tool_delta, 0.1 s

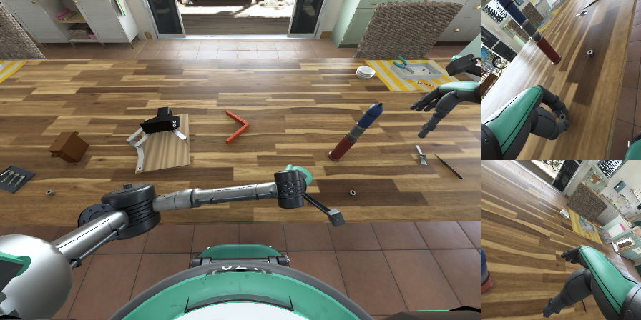R 506 315 342, 0 100 0, 40 0 91, 96, tips 15 -12 123, 21 106 124, 4 106 125, -13 107 122, -28 104 102. L 174 490 196, 0 100 0, -63 0 -77, 9, tips 15 -33 124, 24 -56 126, 6 -58 126, -10 -41 58, -22 -41 53. Base. Head -1 49. Camera 507, 0 84 54, 100 0 0

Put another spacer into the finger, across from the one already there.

L500500500500500500491t500492498i499503498m500503498r500500500l500500500 B500500500
